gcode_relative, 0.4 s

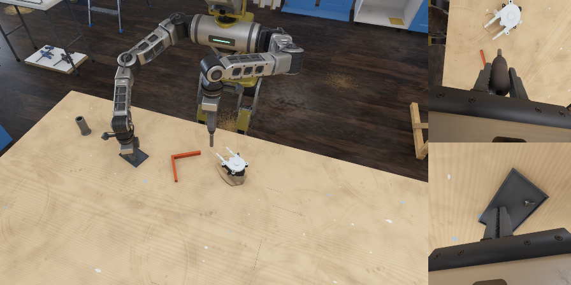R 579 -253 17, 0 0 -100, -88 -47 0, 4. L 522 98 307, 1 -1 -100, 99 16 1, 32. Base. Camera 1172 332 1002, -61 -21 -76, -32 95 -1

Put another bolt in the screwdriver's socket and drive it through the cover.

T1 G91 G1 X-0.3 Y2.5 Z15.8 A0.5 B0.0 C-0.2 S0.1
T2 G91 G1 X0.0 Y0.0 Z0.0 A0.0 B0.0 C0.0 S22.0
